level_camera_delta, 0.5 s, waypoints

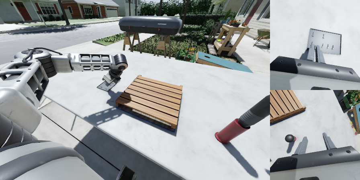R 428 95 197, 3 79 62, 66 -48 58, 52. L -172 350 477, -50 82 29, 50 -1 87, 6. Base. Head 28 40. Camera 395, 0 64 76, 100 0 0

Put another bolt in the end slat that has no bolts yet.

R500500500 L532479433469498440494 B500500500 E499500
